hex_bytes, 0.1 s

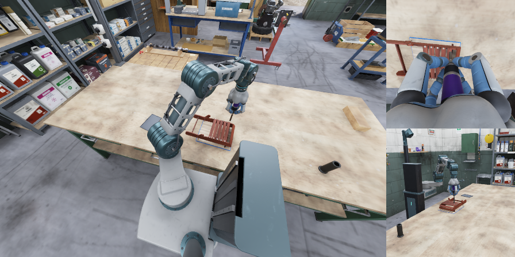R 250 575 559, 3 100 1, 53 0 -85, 21, tips 0 -20 155, 19 0 156, 0 20 155, -19 0 154. Base. Head -75 54. Camera 773, 0 81 59, 100 0 0

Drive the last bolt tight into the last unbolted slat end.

800800800800800800F6E800800800800800800800800800800800800800800800800800
